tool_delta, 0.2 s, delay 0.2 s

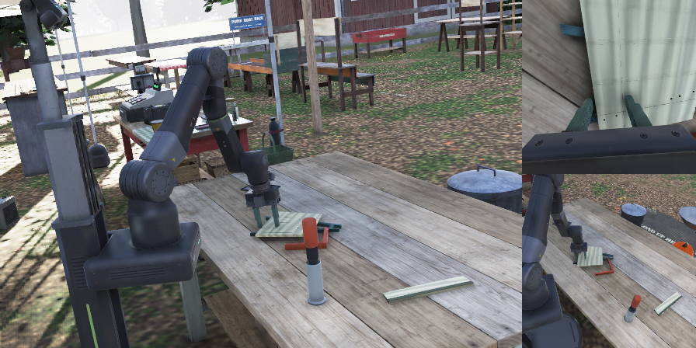R -57 709 1877, 9 100 -3, 93 -9 -35, 53. Base. Camera 740, -3 27 96, 99 11 0

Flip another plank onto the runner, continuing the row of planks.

R497505487500500501500 B500500500
